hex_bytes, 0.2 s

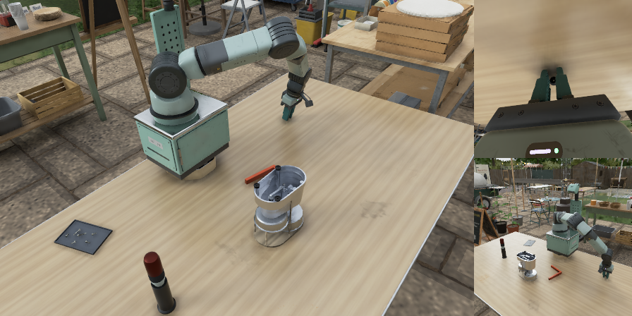R 180 831 1345, -17 97 16, -66 1 -76, 16. Camera 848, -3 62 79, 100 5 0

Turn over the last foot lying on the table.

7FF800815800800800FED
